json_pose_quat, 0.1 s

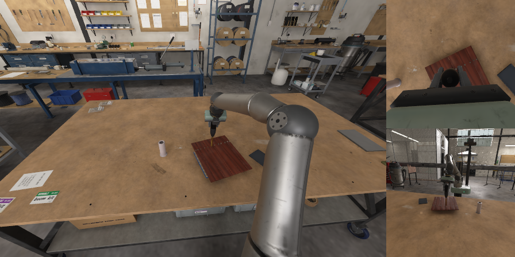R 707 -43 962, 42 -5 -91, -11 -99 1, 33. Base. Camera 19 142 1457, 80 -7 -60, -9 -100 0
{"arm": {"position": [0.707, -0.043, 0.962], "rotation": [0.016, 0.975, -0.055, 0.215], "gripper": 0.033}, "base": [0.000, 0.000, 0.000]}

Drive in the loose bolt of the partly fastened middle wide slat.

{"arm": {"position": [0.707, -0.042, 0.959], "gripper": 0.001}}
